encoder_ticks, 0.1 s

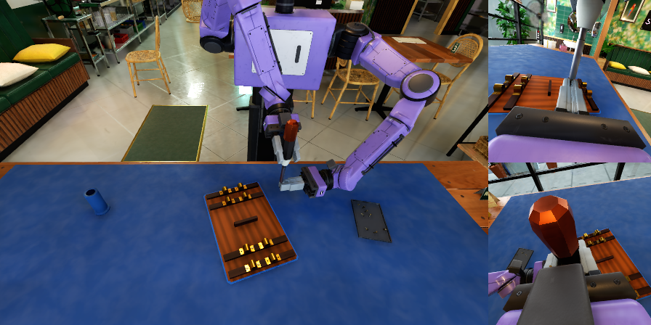R joints 142 -12 38 120 21 57 -44, 515 30 231, 85 22 -49, 26 -97 0, 35. L joints 78 39 50 88 71 -57 31, 500 35 102, 26 -97 -1, -97 -26 0, 3. Torso joints 763. Base. Camera 989 -58 634, -74 -5 -68, -9 100 2
3658,1911,2476,3418,2284,2693,1552,35,2940,2491,2617,3052,2853,1399,2399,3,763,0,0,2048

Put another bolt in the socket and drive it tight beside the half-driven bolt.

3658,1911,2476,3419,2286,2691,1551,26,2942,2495,2617,3056,2853,1397,2399,5,763,0,0,2048
